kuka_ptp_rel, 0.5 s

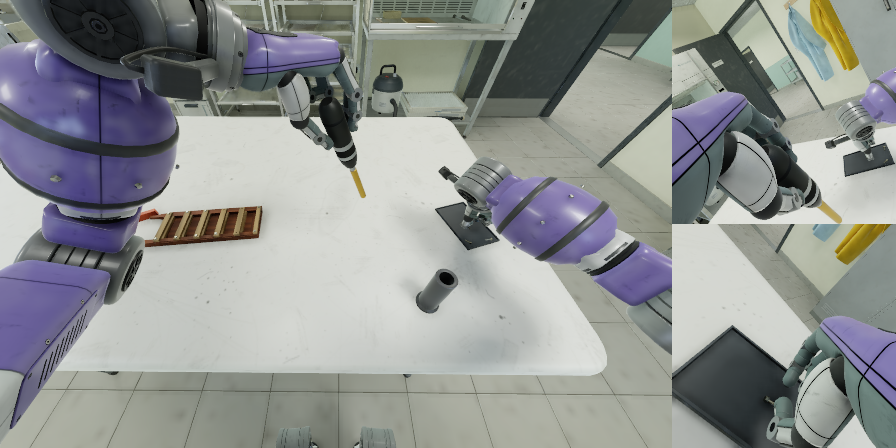R joints 78 48 -56 92 25 -97 98, 564 -362 780, 1 -3 -100, 41 -91 4, 5, tips 17 32 106, 18 62 108, 6 44 74, -10 40 66. L joints 87 26 -26 126 66 -84 16, 473 -4 1089, 21 -39 -90, -53 73 -44, 22, tips 15 -25 125, 24 -62 125, 6 -61 126, -10 -43 56. Torso joints 361. Base. Head 0 50. Camera 183 0 1236, 64 0 -77, 0 -100 0

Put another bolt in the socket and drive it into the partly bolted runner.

R: PTP_REL {A1 -0.18, A2 0.29, A3 0.11, A4 0.18, A5 0.13, A6 0.16, A7 0.00}
R: GRIP(5.6)
L: PTP_REL {A1 0.17, A2 -0.21, A3 -0.26, A4 -0.05, A5 -0.23, A6 -0.08, A7 0.16}
L: GRIP(6.8)
SET_base({forward 0.0, left -20.4, turn_left 0.00})
